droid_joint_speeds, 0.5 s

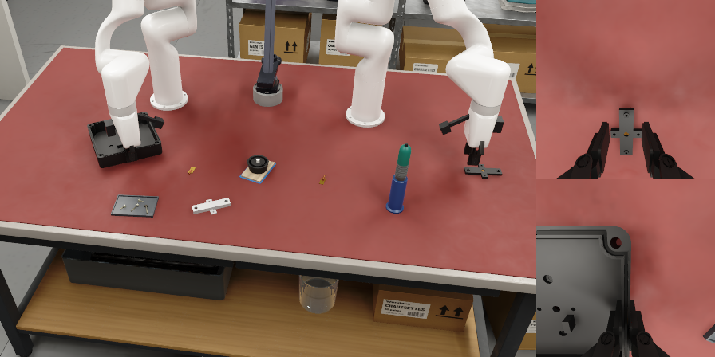R joints 41 -1 -43 155 0 25 -123, 406 -345 799, 1 0 -100, 86 52 1, 7. L joints 12 1 -62 146 2 34 -137, 305 630 833, 0 0 -100, -100 -8 0, 42. Camera 1718 254 1869, -76 -11 -64, -15 99 0

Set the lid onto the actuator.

[0.06, -0.30, 0.20, -0.01, -0.32, 0.26, 0.32, 1.00, 0.00, 0.00, 0.00, 0.00, 0.00, 0.00, 0.00, 0.53]
